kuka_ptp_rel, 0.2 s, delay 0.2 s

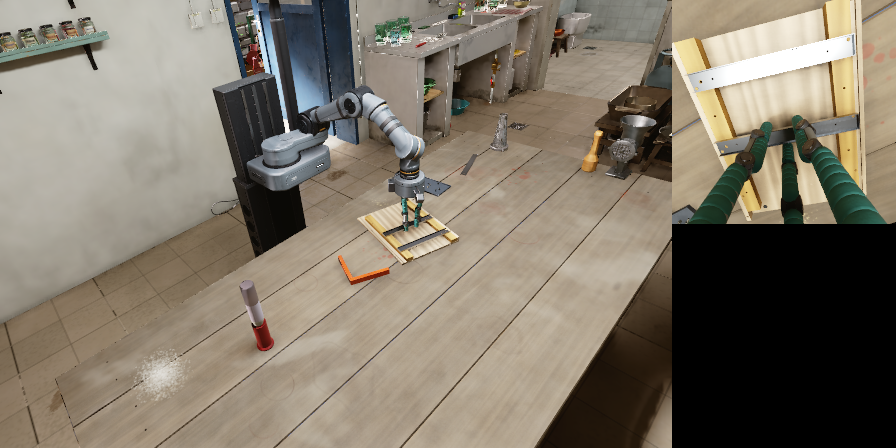R joints -79 77 57 70 -17 63 151, 559 164 796, 0 0 -100, 23 -97 0, 34. Torso joints 697. Base. Camera 1295 -756 1657, -64 51 -58, 68 73 -10

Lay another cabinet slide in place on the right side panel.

PTP_REL {A1 0.10, A2 -0.14, A3 0.42, A4 -0.16, A5 0.08, A6 -0.28, A7 0.13}
GRIP(25.6)
